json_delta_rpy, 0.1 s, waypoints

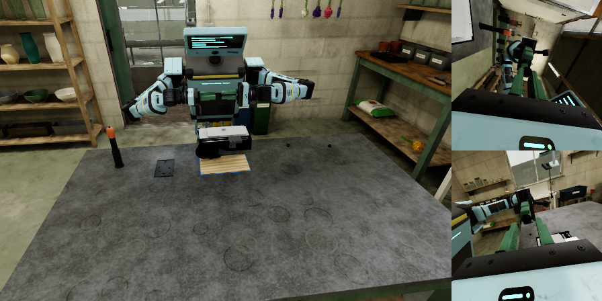R 455 -33 1120, -2 100 0, 100 2 -2, 37. L 453 22 1121, 3 -100 1, 1 1 100, 15. Base. Camera 1695 -89 1593, -84 8 -54, 10 100 0

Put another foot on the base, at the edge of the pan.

{"right": {"position": {"x": -0.1, "y": 20.1, "z": 0.0}}, "left": {"position": {"x": 0.0, "y": 0.0, "z": 0.1}, "rotation": {"roll": 0.3, "pitch": -0.1, "yaw": -0.1}, "grip": 0.08}, "base": {"forward": 0.0, "left": -0.1, "turn_left": 0.0}}
